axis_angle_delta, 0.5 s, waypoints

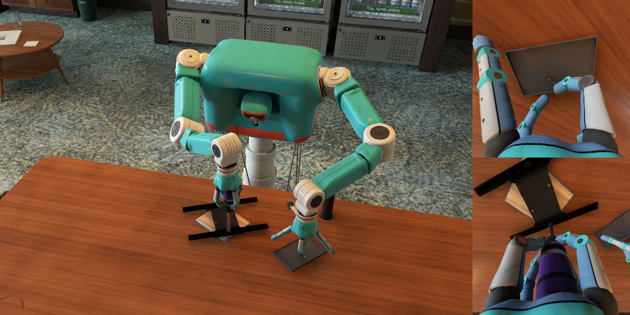R 511 7 151, -2 2 -100, 63 78 1, 24, tips 0 -16 122, 18 0 122, 0 21 122, -18 0 122. L 536 257 44, 0 0 -100, -100 6 0, 15, tips 0 14 111, 94 0 110, 0 -14 111, -95 0 110. Base. Camera 1626 329 1156, -79 -21 -58, -26 96 1

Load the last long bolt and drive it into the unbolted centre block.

right position: 0.0 -0.1 0.0; rotation: -0.01 0.02 1.00 2.6; gripper: 0.8; thumb: 0.0 2.1 -1.3; index: -3.7 0.8 -3.4; middle: -0.1 -4.1 -3.6; ring: 3.6 0.8 -2.7
left position: 0.0 0.0 0.0; gripper: 1.4; thumb: 0.0 -0.1 0.0; index: 0.3 0.0 -0.3; middle: 0.0 0.0 0.0; ring: -0.2 0.0 -0.2
base: 0.0 0.0 0.0
